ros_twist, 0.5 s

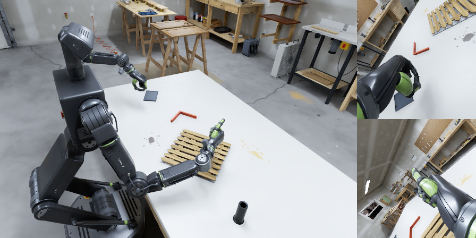R 556 -274 239, 25 96 11, 95 -26 15, 0, tips 66 95 79, 22 35 64, 6 32 58, -12 29 53, -27 35 68. L 402 291 172, 0 0 -100, -82 58 0, 0, tips 18 -39 106, 19 -52 108, 6 -44 69, -10 -41 62, -22 -40 55. Base. Camera -53 -999 942, 41 70 -59, 88 -48 4

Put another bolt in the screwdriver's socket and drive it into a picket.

right_twist: {linear: {x: -0.009, y: 0.060, z: 0.040}, angular: {x: 0.01, y: 0.00, z: 0.07}}
right_gripper: {position: 0.000}
right_thumb: {thumb_x: 0.000, thumb_y: 0.000, thumb_z: 0.000}
right_index: {index_x: 0.000, index_y: 0.000, index_z: 0.000}
right_middle: {middle_x: 0.000, middle_y: 0.000, middle_z: 0.000}
right_ring: {ring_x: 0.000, ring_y: 0.000, ring_z: 0.000}
right_little: {little_x: 0.000, little_y: 0.000, little_z: 0.000}
left_twist: {linear: {x: 0.047, y: -0.045, z: -0.002}, angular: {x: -0.39, y: 0.18, z: -0.22}}
left_gripper: {position: 0.000}
left_thumb: {thumb_x: 0.000, thumb_y: 0.000, thumb_z: 0.000}
left_index: {index_x: 0.000, index_y: 0.000, index_z: 0.000}
left_middle: {middle_x: 0.000, middle_y: 0.000, middle_z: 0.000}
left_ring: {ring_x: 0.000, ring_y: 0.000, ring_z: 0.000}
left_little: {little_x: 0.000, little_y: 0.000, little_z: 0.000}
cmd_vel: {linear: {x: 0.000, y: 0.000}, angular: {z: 0.000}}
